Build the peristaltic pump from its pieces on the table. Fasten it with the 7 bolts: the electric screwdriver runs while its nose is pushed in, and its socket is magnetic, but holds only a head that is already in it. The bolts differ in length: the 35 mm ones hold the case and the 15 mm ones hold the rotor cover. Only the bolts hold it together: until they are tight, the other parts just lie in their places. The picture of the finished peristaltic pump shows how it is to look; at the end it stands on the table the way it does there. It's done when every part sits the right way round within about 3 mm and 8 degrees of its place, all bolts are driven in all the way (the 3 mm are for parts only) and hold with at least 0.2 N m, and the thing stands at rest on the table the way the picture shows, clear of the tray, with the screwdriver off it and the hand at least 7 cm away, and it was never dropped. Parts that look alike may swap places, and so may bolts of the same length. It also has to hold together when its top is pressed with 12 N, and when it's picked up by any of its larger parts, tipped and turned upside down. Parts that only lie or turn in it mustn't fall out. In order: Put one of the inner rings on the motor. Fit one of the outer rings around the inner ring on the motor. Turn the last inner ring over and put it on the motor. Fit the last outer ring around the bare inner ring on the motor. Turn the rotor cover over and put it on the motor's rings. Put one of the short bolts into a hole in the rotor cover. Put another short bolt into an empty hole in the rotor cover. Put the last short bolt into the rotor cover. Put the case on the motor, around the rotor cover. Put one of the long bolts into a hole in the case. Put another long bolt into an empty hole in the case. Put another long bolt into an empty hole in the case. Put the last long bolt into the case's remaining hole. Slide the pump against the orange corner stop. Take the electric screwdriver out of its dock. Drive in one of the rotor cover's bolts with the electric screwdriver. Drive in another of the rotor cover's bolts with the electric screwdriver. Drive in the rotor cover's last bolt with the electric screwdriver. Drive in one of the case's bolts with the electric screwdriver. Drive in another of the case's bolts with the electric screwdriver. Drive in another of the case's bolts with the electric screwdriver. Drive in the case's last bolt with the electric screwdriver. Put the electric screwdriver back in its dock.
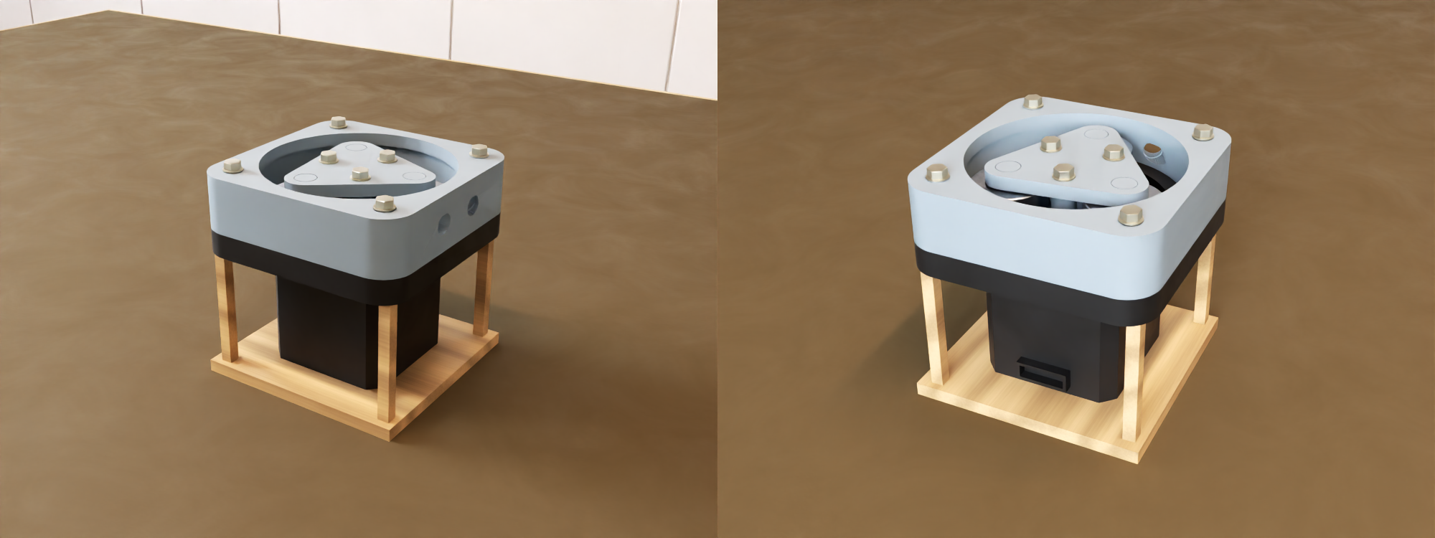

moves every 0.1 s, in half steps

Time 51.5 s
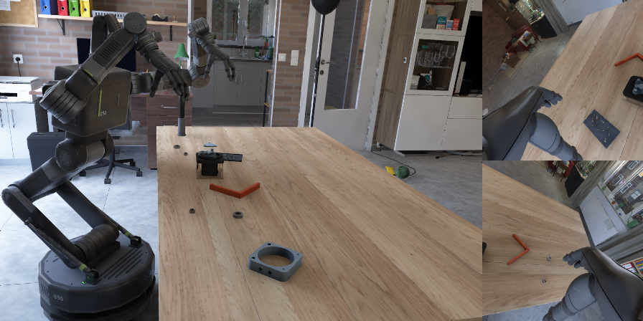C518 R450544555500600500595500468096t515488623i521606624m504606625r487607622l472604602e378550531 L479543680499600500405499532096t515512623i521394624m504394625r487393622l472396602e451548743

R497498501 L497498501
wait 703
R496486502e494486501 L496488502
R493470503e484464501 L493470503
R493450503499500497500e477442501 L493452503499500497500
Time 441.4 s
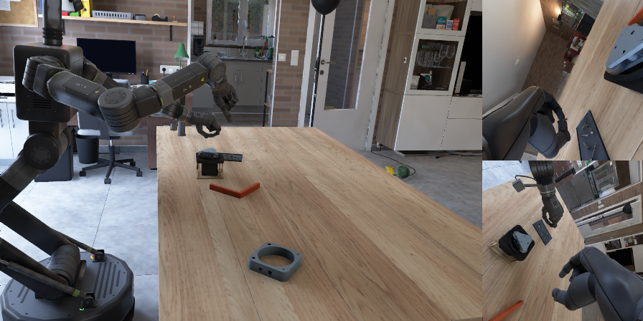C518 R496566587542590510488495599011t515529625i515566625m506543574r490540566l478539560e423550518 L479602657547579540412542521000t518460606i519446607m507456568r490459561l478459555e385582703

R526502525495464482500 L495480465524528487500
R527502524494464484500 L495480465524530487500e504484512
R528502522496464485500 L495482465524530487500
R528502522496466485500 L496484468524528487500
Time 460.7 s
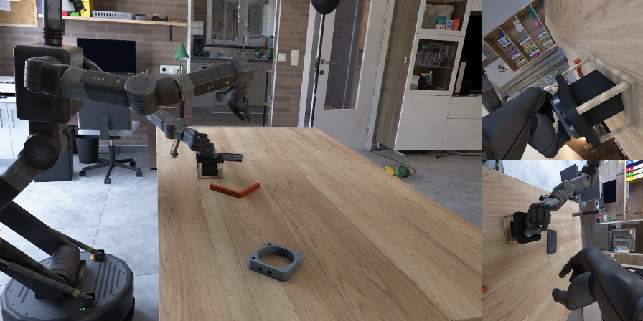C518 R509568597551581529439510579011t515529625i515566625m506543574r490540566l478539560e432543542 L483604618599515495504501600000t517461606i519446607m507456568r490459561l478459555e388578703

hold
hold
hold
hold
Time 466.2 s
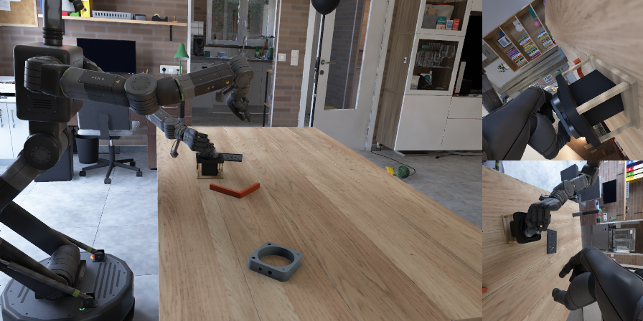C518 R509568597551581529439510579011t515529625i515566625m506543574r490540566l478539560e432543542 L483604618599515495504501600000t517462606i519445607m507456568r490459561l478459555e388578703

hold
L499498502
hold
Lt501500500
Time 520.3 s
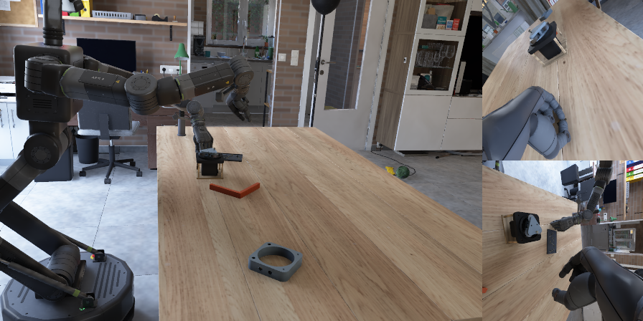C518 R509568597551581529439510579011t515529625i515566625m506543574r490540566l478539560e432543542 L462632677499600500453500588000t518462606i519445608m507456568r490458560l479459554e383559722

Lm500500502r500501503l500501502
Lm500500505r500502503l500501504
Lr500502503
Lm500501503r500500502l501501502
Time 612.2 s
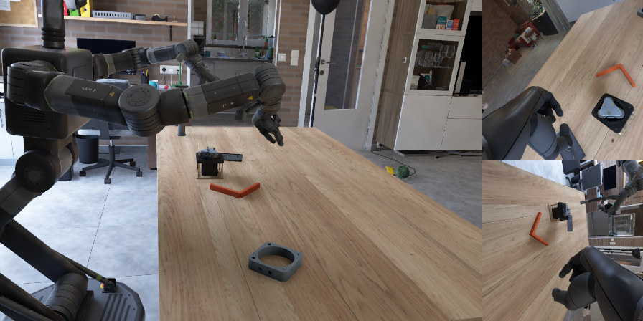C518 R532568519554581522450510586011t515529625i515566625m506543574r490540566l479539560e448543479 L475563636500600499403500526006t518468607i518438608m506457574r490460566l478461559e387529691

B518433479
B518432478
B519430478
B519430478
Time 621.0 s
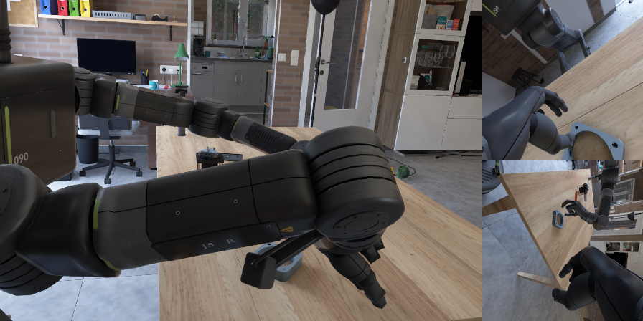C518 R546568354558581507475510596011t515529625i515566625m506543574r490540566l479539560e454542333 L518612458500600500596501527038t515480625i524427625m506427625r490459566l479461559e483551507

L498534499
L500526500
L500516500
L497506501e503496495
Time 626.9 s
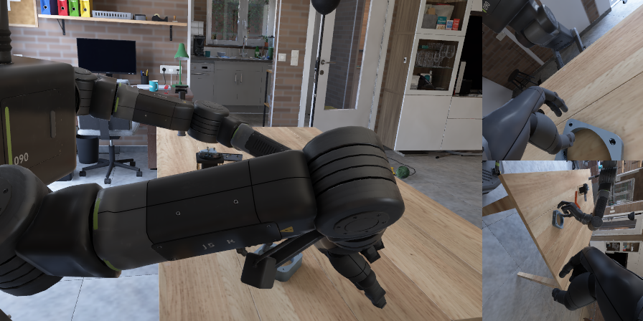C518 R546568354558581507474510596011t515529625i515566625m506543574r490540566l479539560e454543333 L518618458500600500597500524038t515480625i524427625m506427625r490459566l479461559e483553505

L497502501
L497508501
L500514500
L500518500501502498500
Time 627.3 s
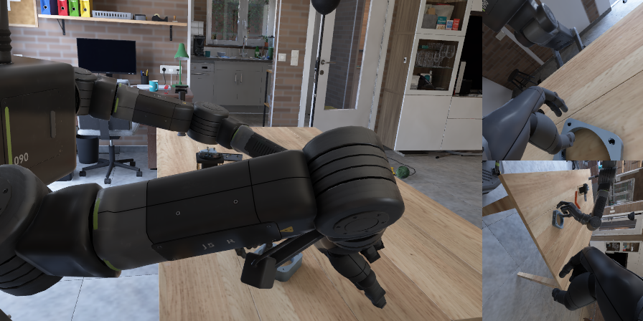C518 R546567354558581507474510596011t515529625i515566625m506543574r490540566l479539560e454543333 L518620458500600500597500524038t515480625i524427625m506427625r490459566l479461559e483554504

L498516499
L497514501
L497512501
L497510501
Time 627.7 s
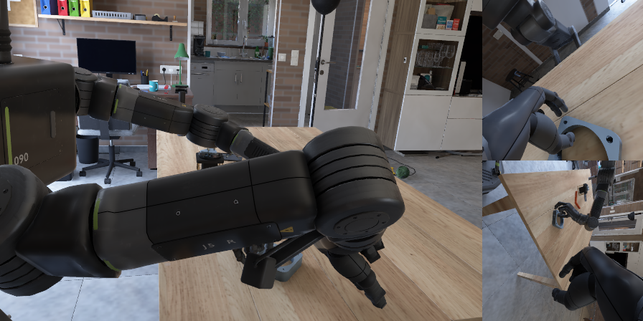C518 R546568354558581507474510596011t515529625i515566625m506543574r490540566l479539560e454543333 L518623458500600500597500524038t515480625i524427625m506427625r490459566l479461559e483555503

L499506502
L499502502
hold
hold
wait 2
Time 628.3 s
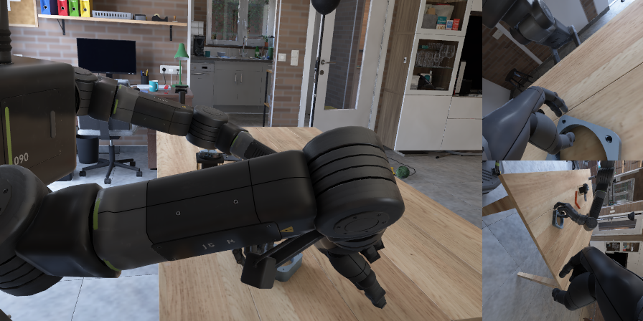C518 R546568354558581507474510596011t515529625i515566625m506543574r490540566l479539560e454543333 L518625458500600500597500524038t515480625i524427625m506427625r490459566l479461559e483556502

hold
Lt500496500i500504500m500504500
Lt500490500i500509500m500509500
Lt500488500i500512500m500512500
Lt500488500i500512500m500512500
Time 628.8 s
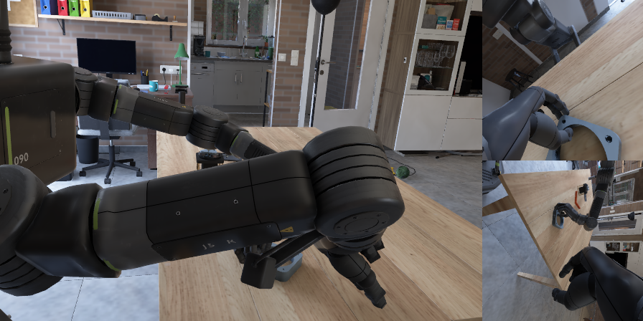C518 R546568354558581507475510596011t515529625i515566625m506543574r490540566l479539560e454543333 L518625458500600500597500524019t515470625i524436626m506437626r490460566l479461559e483556502

Lt500497499i500502499m500502499
Lt501492497i499502498m500502498r500500498l500500499
Lt501482494i498509497m500509496r500500497l501500497
Lt502480493i499511497m500511496r500500497
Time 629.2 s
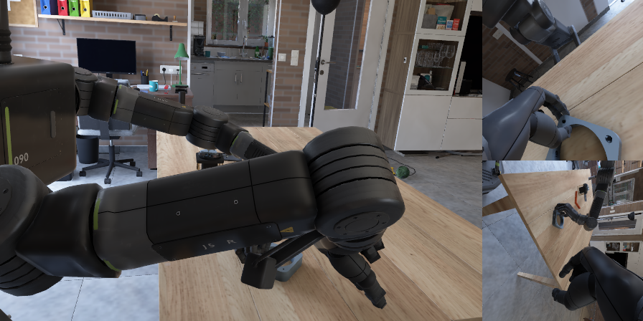C518 R546568354558581507475510596011t515529625i515566625m506543574r490540566l478539560e454543333 L518625458500600500597500524011t516465624i523439625m506439625r490460564l479461557e483556502

Lt501482494m500512496r500500497l501499497
Lr500500497
Lr500500497l500500498
Lr500500497l500500498
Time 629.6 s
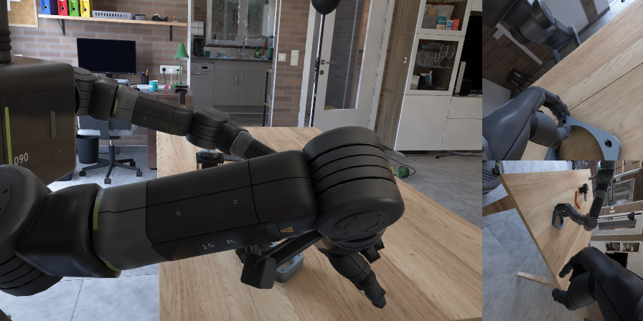C518 R546568354558581507474510596011t515529625i515566625m506543574r490540566l478539560e454543333 L518625458500600500597500524011t515466624i524441625m507439626r490460560l479460555e483556502

Lt503482494l500500498
Lr500499497l500500498
Lm499512495l500499498
hold
Lr499499499
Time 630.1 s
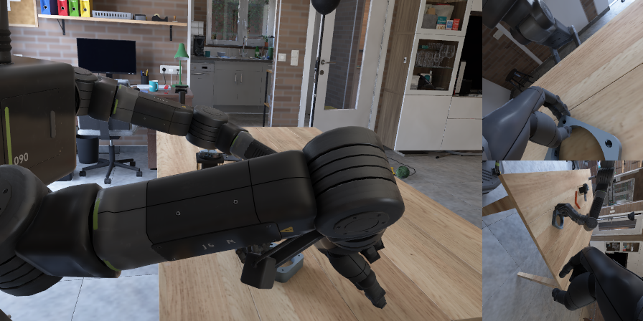C518 R546568354558581507474510596011t515529625i515566625m506543574r490540566l478539560e454543333 L518625458500600500597500524011t515466624i524441625m507439626r490459557l479459552e483556502

Ll500499499
Lr500499499
Lr500499499
Lm499512494
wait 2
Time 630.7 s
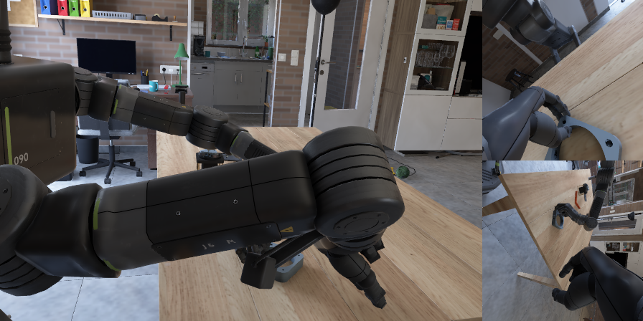C518 R546568354558581507475510596011t515529625i515566625m506543574r490540566l478539560e454543333 L518625458500600500597500524011t515466624i524441625m507440625r490457556l479458551e483556502

hold
hold
Lt503481493
hold
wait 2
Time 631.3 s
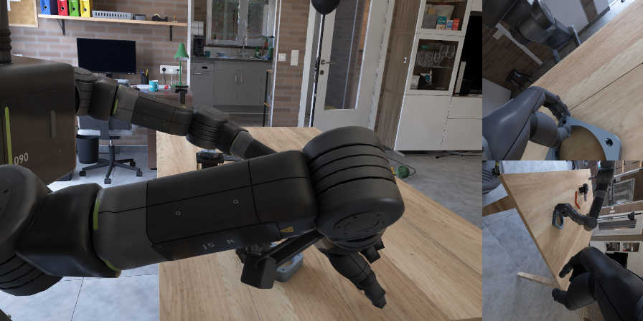C518 R546568354558581507474510596011t515529625i515566625m506543574r490540566l478539560e454543333 L518625458500600500597500524011t515466624i524441625m507440625r490457556l479458551e483556502

hold
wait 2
Lt503481494i498508498
hold
hold
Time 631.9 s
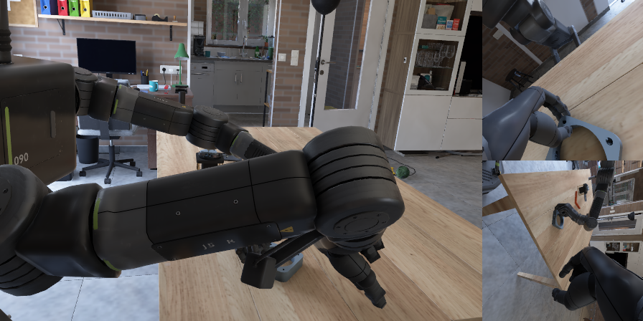C518 R546568354558581507474510596011t515529625i515566625m506543574r490540566l478539560e454543333 L518625458500600500597500524011t516466624i524441625m507440625r490457556l479458551e483556502

Li498508497
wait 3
Lm499512494
hold
hold
Lt503482493
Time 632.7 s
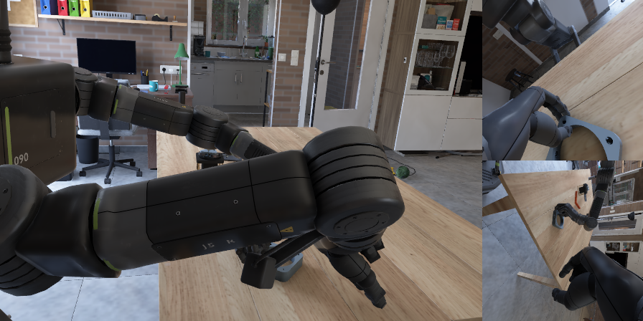C518 R546568354558581507475510596011t515529625i515566625m506543574r490540566l478539560e454543333 L518625458500600500597500524011t516466624i524441625m506440625r490457556l478458551e483556502

Lt501480493i498509497m500510496
hold
hold
hold
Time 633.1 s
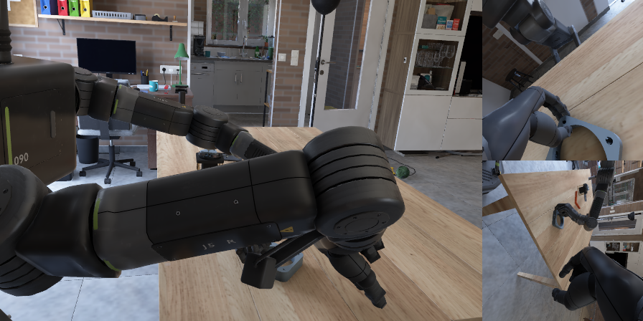C518 R546568354558581507474510596011t515529625i515566625m506543574r490540566l478539560e454543333 L518625458500600500597500524011t516466624i523441625m506440625r490457556l479458551e483556502

hold
L497496501m499511495
L497492501
L497482501500498500500
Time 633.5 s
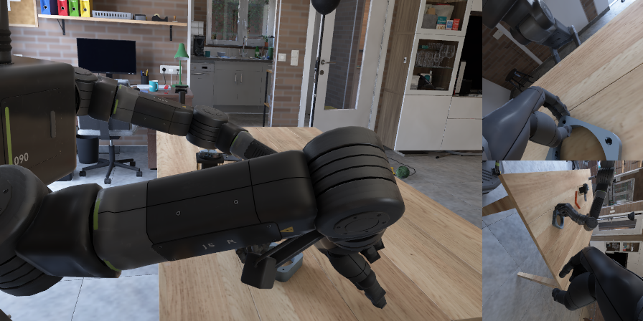C518 R546568354558581507474510596011t515529625i515566625m506543574r490540566l478539560e454543333 L518625458500600500597500524011t515466624i523441625m506440626r490457556l479458551e483556503

L498472503502498501500
L497462508504494501500
L495456511504490501500
L496452517508484503500t503481493
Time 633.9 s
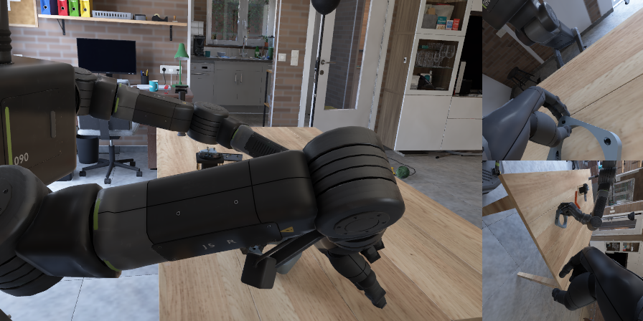C518 R546568354558581507474510596011t515529625i515566625m506543574r490540566l478539560e454543333 L518618459499600502596500528010t515466624i523441625m506440626r490457556l479458551e483553506

L496452524511478505500
L495452528514472505500
L493456531517468504500e496474531
L491462535518466505500
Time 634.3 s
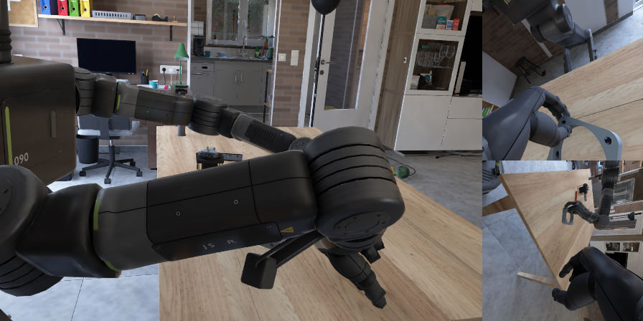C518 R546568354558581507475510596011t515529625i515566625m506543574r490540566l478539560e454543333 L517609465495599511589500545010t515466624i523441625m506440625r490457556l479458551e482548512

L491466538518464505500
L491470538517464507500
L491470538519464508500
L488472535519466508500
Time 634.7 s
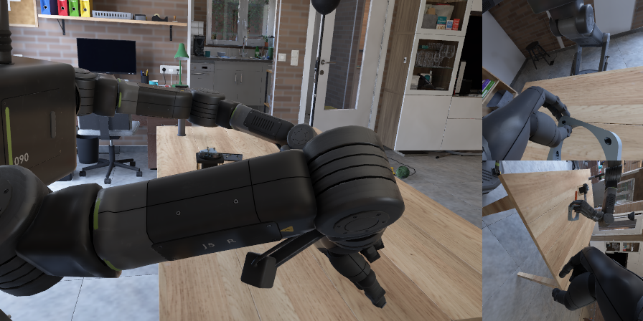C518 R546567354558581507474510596011t515529625i515566625m506543574r490540566l478539560e454543333 L516603474486596522575496566010t515466624i523441625m506440625r490457556l479458551e480545519

L488474535520466506500
L488478538520466506500
L490480539519466508500e487482525
L488480538519466508500
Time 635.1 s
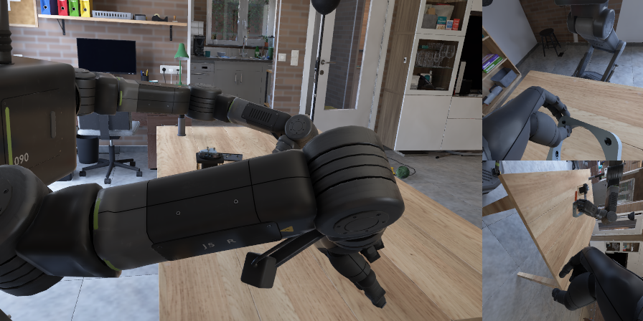C518 R546567354558581507474510596011t515529625i515566625m506543574r490540566l478539560e454543333 L513598482474592530557489582010t515466624i523441625m506440625r490457556l479458551e478542525

L488480538520466506500
L485482539520466506500
L485484539519466508500
L484484540519466508500
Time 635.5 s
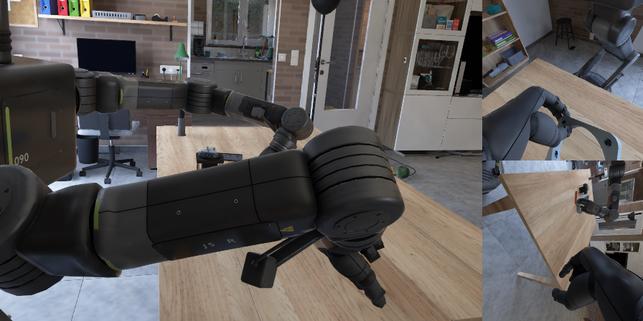C518 R546567354558581507474510596011t515529625i515566625m506543574r490540566l478539560e454543333 L510595490461586534536480591010t515466624i523441625m506440626r490457556l479458551e474540531

L486484541522466508500
L486484541522466508500
L484486540519466508500t504481493
L483486539519466508500
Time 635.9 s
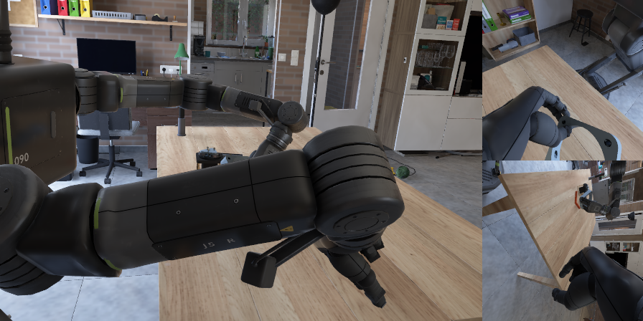C518 R546567354558581507474510596011t515529625i515566625m506543574r490540566l478539560e454543333 L507592499448578535515468594010t515466624i523441625m506440626r490457556l479458551e470538538

L484488537522466508500e481486524
L484488537522468508500
L485488539522468508500
L485488539519466508500
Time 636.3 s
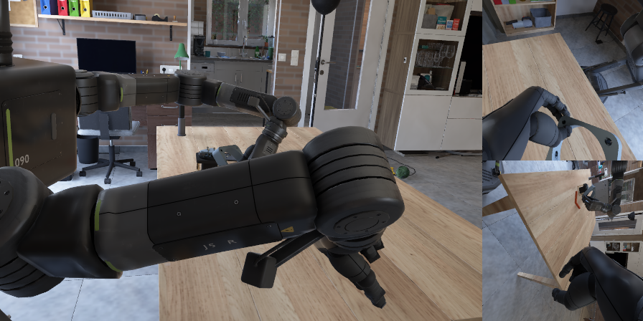C518 R546568354558581507474510596011t515529625i515566625m506543574r490540566l478539560e454543333 L504589508436570532494454589010t516466624i523441625m506440625r490457556l479458551e465536543

L485490539519466508500
L484492540522466508500
L483492539522468508500
L482492536522468508500
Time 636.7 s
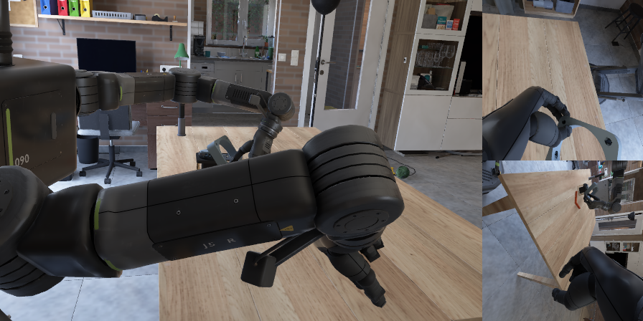C518 R546567354558581507475510596011t515529625i515566625m506543574r490540566l478539560e454543333 L501588516425562524477442578010t516466624i523441625m506440625r490457556l479458551e461535548

L482492536522468508500
L483492539522466508500
L483494542522466508500e477490516
L483496542520468506500
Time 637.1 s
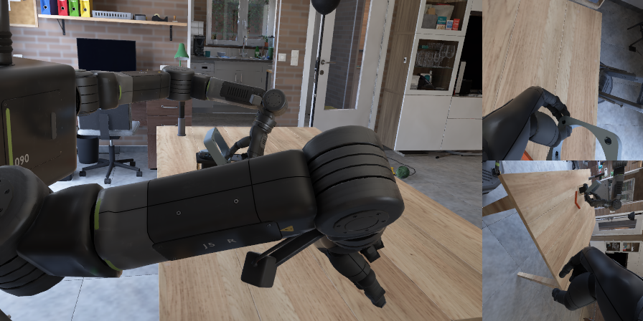C518 R546567354558581507474510596011t515529625i515566625m506543574r490540566l478539560e454543333 L498587523418556515464431563010t516466624i523440625m506440625r490457556l479458551e455534552

L483494542520468506500
L483496539522468508500t503481493i499510496
L484492537522466508500
L481494538522466508500
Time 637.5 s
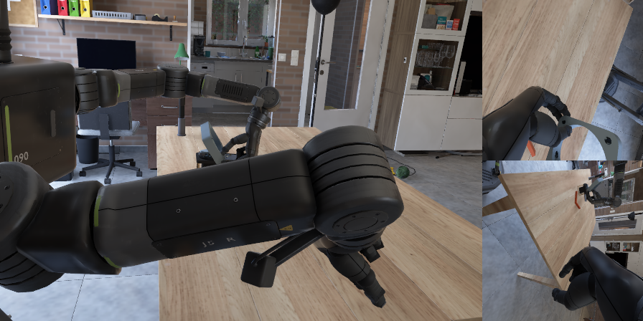C518 R546568354558581507475510596011t515529625i515566625m506543574r490540566l478539560e454542333 L494586533413549501455420539010t516466624i524441625m506440625r490457556l479458551e450533555

L482494536520470506500i498509497
L486496524512482504500
L493498507504494501500
L498498499
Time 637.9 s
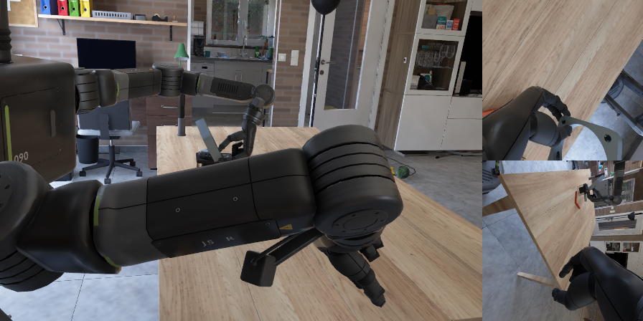C518 R546567354558581507474510596011t515529625i515566625m506543574r490540566l478539560e454542333 L492586538412547492452416525010t516465624i524441625m506440626r490457556l479458551e447533558

hold
hold
hold
L494496508506492502500m500511494
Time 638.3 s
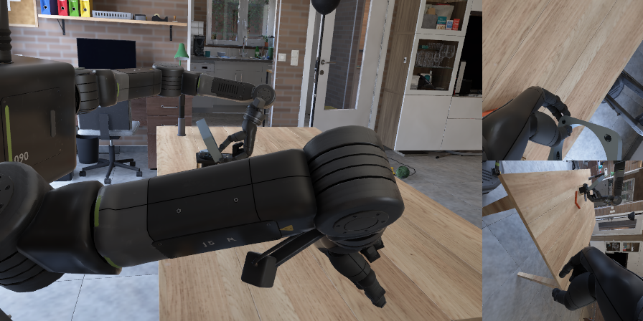C518 R546567354558581507474510596011t515529625i515566625m506543574r490540566l478539560e454542333 L492586538412547493452416525010t516465624i524441625m506440626r490457556l479458551e447533558

L488496524515480503500
L485496536519470504500
L483496539521466505500
L483498542523466506500
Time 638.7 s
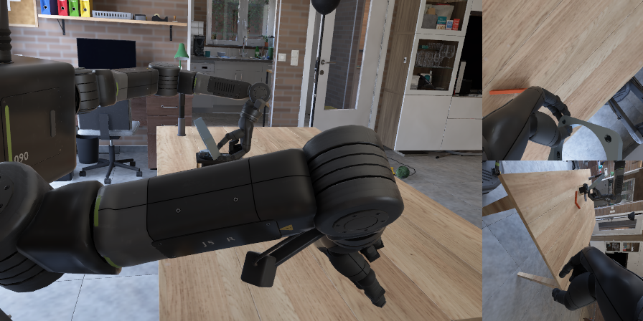C518 R546567354558581507474510596011t515529625i515566625m506543574r490540566l478539560e454542333 L490585544414547482452413505010t516465624i524441625m506440625r490457556l479458551e443533560

L483498542523468506500
L482498544521468505500
L479498544521468505500
L479496544521466505500
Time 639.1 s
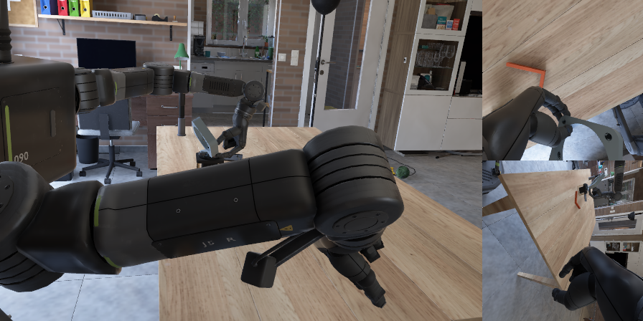C518 R546568354558581507475510596011t515529625i515566625m506543574r490540566l478539560e454542333 L487586553418548469456412480010t517466624i524441625m506440625r490457556l479458551e438533562

L482496544522466503500m499511495
L484498545524468504500
L485500543524468504500
L485500543522468503500t500482493i498510496
